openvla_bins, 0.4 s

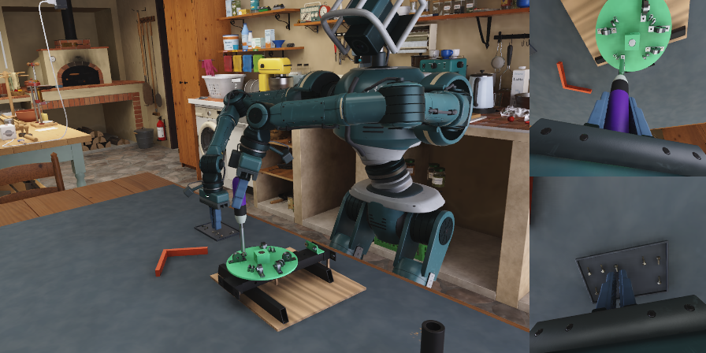R -161 161 1478, 5 96 28, -63 -18 75, 7. L -65 56 1053, -30 92 25, 3 27 -96, 29. Base. Camera 584, -5 -96 -28

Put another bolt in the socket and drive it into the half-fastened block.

128 137 131 128 128 128 20 128 132 129 128 128 128 0 128 128 128
